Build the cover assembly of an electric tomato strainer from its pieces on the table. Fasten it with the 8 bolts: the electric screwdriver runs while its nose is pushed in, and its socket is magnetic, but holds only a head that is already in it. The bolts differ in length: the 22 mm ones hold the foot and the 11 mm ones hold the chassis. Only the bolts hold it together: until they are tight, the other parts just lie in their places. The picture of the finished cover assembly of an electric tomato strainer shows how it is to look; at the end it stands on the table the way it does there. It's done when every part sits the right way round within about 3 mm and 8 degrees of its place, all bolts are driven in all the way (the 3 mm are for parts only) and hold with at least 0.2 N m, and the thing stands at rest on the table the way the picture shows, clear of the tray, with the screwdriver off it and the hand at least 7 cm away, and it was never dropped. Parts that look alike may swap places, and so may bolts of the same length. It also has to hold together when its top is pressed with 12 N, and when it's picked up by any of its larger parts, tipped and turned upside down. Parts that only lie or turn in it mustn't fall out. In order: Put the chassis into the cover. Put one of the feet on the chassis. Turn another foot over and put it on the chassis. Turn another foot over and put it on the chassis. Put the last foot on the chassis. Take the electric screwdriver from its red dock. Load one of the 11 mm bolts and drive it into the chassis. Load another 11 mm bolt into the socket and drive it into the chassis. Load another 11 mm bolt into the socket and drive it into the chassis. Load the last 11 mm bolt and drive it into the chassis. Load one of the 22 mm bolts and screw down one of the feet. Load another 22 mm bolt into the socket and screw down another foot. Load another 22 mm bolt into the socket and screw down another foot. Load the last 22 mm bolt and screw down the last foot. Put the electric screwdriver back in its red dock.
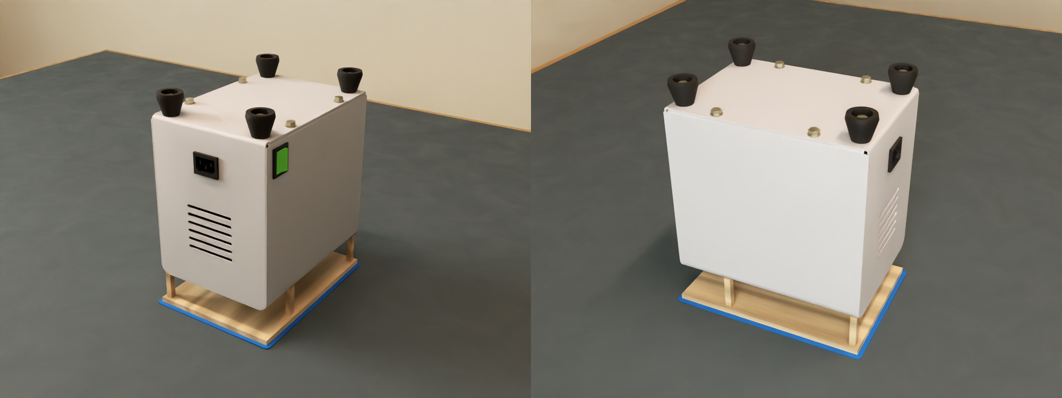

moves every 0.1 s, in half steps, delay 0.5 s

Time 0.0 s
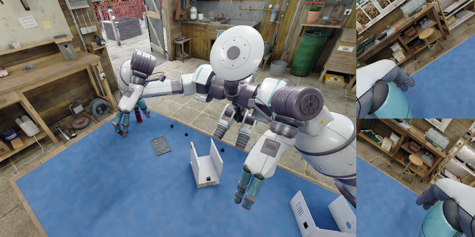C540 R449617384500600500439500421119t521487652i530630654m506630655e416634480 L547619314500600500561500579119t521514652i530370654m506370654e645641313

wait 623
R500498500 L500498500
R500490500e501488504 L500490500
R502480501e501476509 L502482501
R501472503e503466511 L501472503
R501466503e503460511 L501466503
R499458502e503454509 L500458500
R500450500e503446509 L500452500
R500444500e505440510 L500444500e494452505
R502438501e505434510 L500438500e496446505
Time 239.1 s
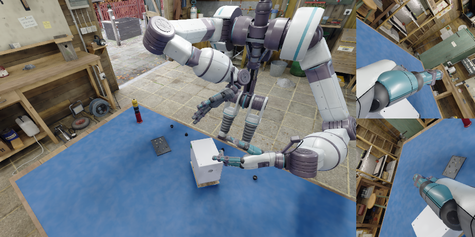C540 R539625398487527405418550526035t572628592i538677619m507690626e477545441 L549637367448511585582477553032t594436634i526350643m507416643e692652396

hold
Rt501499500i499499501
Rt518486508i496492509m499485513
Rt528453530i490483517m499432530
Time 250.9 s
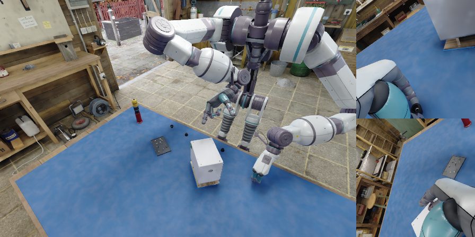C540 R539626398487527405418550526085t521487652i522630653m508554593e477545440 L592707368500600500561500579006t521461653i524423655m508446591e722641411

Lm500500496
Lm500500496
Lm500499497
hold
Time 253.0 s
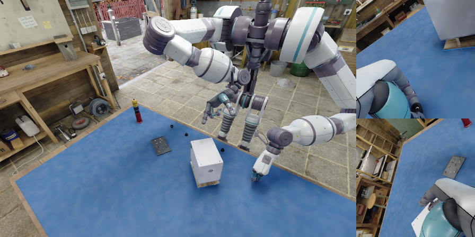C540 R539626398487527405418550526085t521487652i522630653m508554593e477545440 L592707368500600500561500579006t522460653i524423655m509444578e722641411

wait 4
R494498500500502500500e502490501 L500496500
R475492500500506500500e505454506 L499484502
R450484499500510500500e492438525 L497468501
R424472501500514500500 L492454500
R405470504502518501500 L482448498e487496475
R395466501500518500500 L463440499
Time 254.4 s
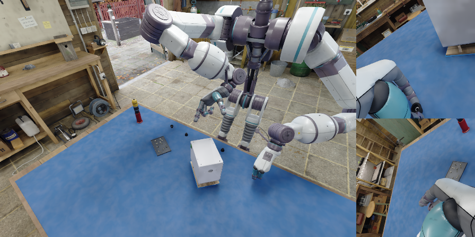C540 R524620398477526406420550534085t521487652i522630653m508554593e471533451 L590697368500600500561500579006t522460653i524423655m509444578e721640407

R405468514500520500500 L443452501497500501500
R404468525500520500500 L442450499
R408472534500520500500e475484586 L446454498
R413472542500518500500 L446454498
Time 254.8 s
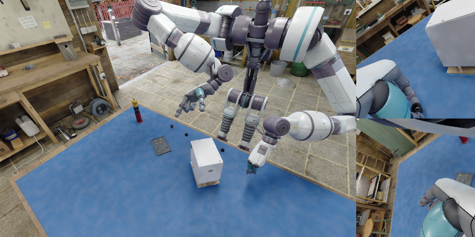C540 R501613398464526411426551545085t521487652i522630653m508554593e462525470 L579685367500600500561500579006t522460653i524423655m509444578e710645402

R418474548500518500500 L446454500
R421476557499520502500e485492589 L445454502499500502500
R421474563499518502500 L444452499e427510473
R425470565500518500500 L446450500
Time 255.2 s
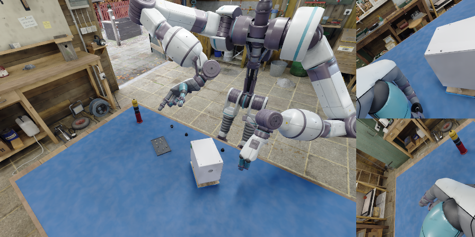C540 R480607403451527417434550555085t521487652i522630653m508554593e455522489 L567675367499600499561502579006t522460653i524423655m509444578e696651398

R427474567500518500500e484528610 L447454502
R427466567499518502500e485548621 L444444497497500501500i501510497
R427472572500518500500 L446454498
R427478573500518500500e497554610 L458484501
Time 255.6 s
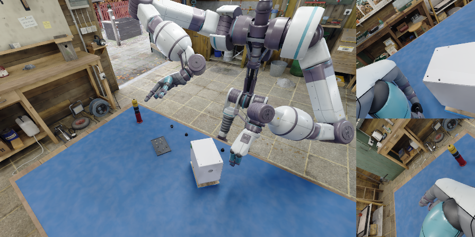C540 R462600415441526424441550563085t521487652i522630653m508554593e451520510 L555665367498600498561503579006t522460653i524423655m509444578e680654393

R429476572499516502500 L471506499
R429478572499518502500 L488522498
R432468571497518503500 L499514497t501489497
R434472570499520502500e515550578 L504514499
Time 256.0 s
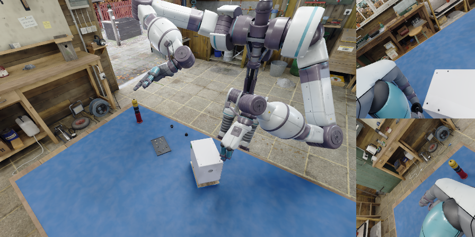C540 R448595429433527431449550570085t521487652i522630653m508554593e449526529 L545655367497600498561503579006t522460653i524423655m509444578e668655388

R437470568500520500500
R434468570500520500500
R434466570499520502500
R434466571499522502500
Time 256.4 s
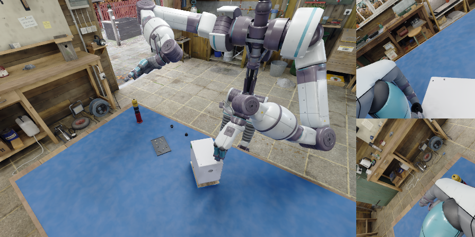C540 R432590445424527440458551576085t521487652i522630653m508554593e450536552 L540656367498600498561503579006t522460653i524423655m509444578e660656387

R436464572499522502500
R436466572501522503500e520518538
R436470570501522503500
R439470567499522502500
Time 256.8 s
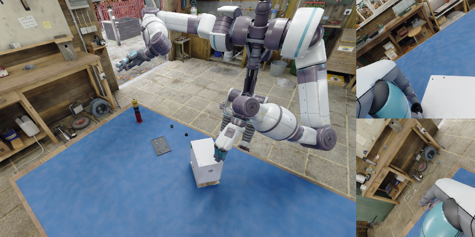C540 R416582463416528453471551581085t521487652i522630653m508554593e456548572 L540658367497600498561503579006t522460653i524423655m509444578e661657388

R445478560500520500500 L501508503500500500500
R460476548500514500500
R475482534500510500500
R488490519
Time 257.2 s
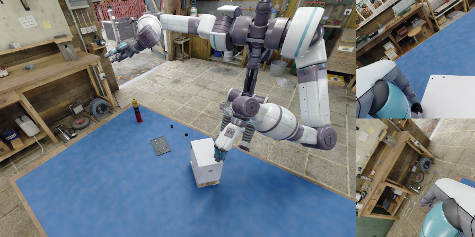C540 R404575477410527465482550585085t521487652i522630653m508554593e459552579 L540657366497600498561504579006t522460653i524423655m509444578e661656388

hold
hold
hold
hold
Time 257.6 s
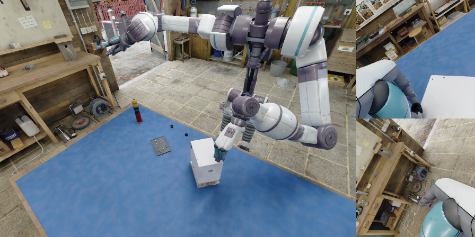C540 R393571490407528476493550586085t521487652i522630653m508554593e462555584 L540658367497600497561504579006t522460653i524423655m509444578e662655389

hold
hold
hold
hold
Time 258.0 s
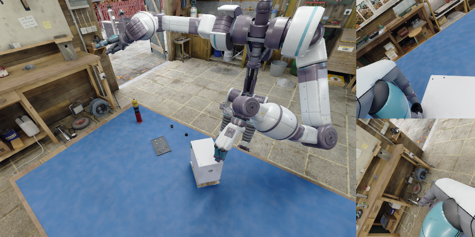C540 R392570491406527478494550586085t521487652i522630653m508554593e462555585 L540658367497600497561504579006t522460653i524423655m509444578e662655389

hold
hold
hold
hold
Lt501489497
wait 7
